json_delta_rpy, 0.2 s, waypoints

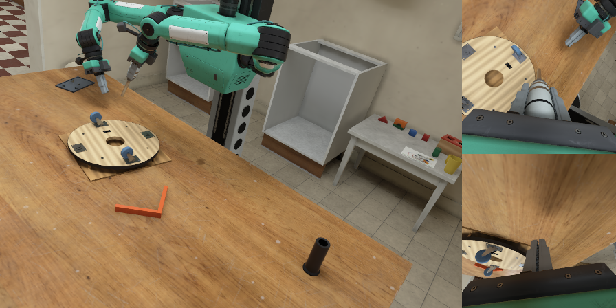R 474 -224 83, -1 53 -85, -92 -33 -20, 2. L 520 10 258, 0 -44 -90, -88 -43 21, 35. Base. Camera 1305 999 752, -71 -47 -52, -63 75 19

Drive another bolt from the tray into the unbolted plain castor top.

{"right": {"position": {"x": 0.1, "y": 51.5, "z": 3.4}, "rotation": {"roll": 6.1, "pitch": 6.8, "yaw": -9.7}, "grip": 0.00}, "left": {"position": {"x": -38.2, "y": -5.1, "z": -16.1}, "rotation": {"roll": -4.1, "pitch": 2.8, "yaw": 3.9}, "grip": 0.00}, "base": {"forward": -0.4, "left": -0.4, "turn_left": 0.0}}
